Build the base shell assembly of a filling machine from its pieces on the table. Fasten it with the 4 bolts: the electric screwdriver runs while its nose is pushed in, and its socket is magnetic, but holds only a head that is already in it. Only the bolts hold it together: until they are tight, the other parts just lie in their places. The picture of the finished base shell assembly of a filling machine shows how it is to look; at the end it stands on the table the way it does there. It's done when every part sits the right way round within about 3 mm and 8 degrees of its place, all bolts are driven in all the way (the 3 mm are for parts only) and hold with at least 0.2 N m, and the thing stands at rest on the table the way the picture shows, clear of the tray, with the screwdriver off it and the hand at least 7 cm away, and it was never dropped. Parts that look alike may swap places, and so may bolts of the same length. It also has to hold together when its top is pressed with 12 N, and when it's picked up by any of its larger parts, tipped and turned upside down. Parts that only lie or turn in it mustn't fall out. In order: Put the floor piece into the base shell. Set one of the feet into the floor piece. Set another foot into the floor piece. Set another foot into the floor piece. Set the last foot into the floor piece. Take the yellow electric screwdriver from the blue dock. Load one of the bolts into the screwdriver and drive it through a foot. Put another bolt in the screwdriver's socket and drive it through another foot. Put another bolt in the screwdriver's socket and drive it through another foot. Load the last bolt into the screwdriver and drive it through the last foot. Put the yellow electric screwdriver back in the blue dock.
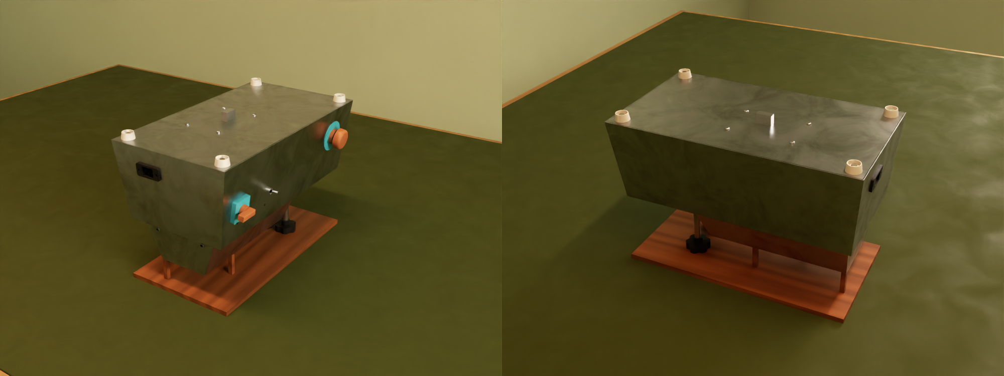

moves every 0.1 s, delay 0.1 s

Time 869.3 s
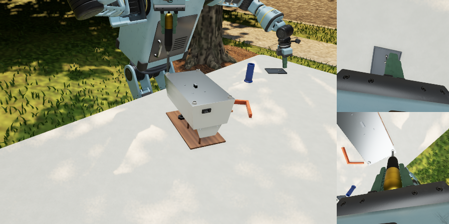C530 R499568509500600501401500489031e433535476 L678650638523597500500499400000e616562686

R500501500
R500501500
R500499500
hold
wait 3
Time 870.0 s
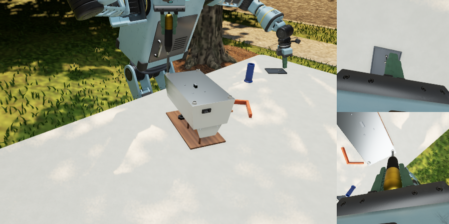C530 R499569509500600501401500489031e433536476 L678650638523597500500499400000e616562686

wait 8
R500498500
R499497500
hold
R500499500
R500500500
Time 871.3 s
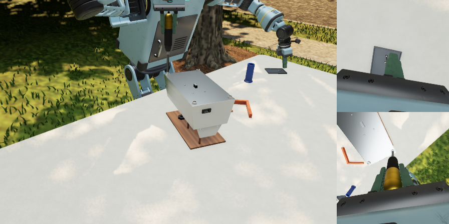C530 R499568509500600501401500489031e433535476 L678650638523597500500499400000e616562686

R500501499
R500501499
R500501500
R500501501
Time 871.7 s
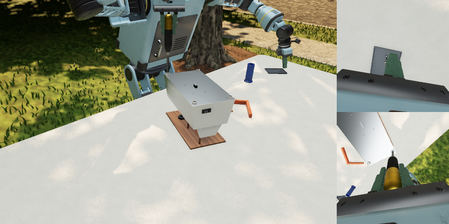C530 R499569509500600501401500489031e433536476 L678650638523597500500499400000e616562686

R500499500
hold
hold
hold
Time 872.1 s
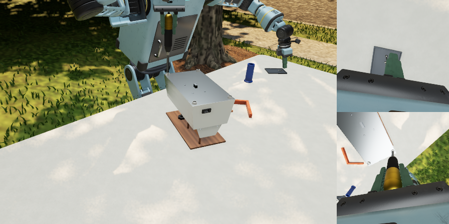C530 R499569509500600501401500489031e433536476 L678650638522597500500499400000e616562686

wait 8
R500498501
R500497501
hold
hold
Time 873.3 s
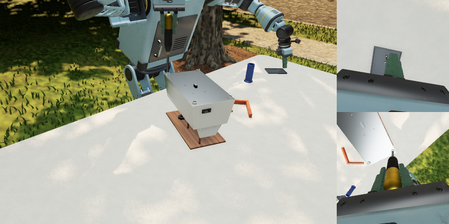C530 R499568509500600501401500489031e433536476 L678650638523597500500499400000e616562686

R501500501
hold
R500501500
hold
R500501500
